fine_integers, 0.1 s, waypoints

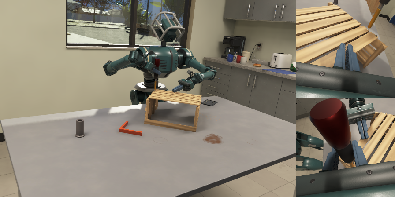R 415 -319 277, 4 87 -49, 100 -4 1, 29. L 488 -216 168, -3 -93 -37, -100 3 -1, 4. Base. Camera 1801 -1319 589, -79 54 -28, 54 84 8
41509,-31867,27666,-16079,-15537,-9501,2923,48760,-21574,16823,14495,-15086,9923,432,0,0,0

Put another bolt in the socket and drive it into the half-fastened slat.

41667,-32033,27681,-16036,-15451,-9483,7,48714,-21568,16541,14528,-15062,9921,716,9,30,0
